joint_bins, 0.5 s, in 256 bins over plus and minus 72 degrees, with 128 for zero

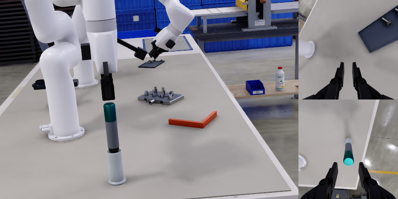R joints -20 -11 -41 119 -8 69 -62, 252 -718 265, 0 0 -100, 9 -100 0, 50. L joints -5 25 -8 111 -16 84 115, 412 483 95, -66 19 -73, 68 57 -47, 20. Camera 347 -1870 588, 1 95 -30, 100 -3 -7

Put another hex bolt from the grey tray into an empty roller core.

128 128 128 128 128 128 128 142 124 141 111 118 117 121 156 56
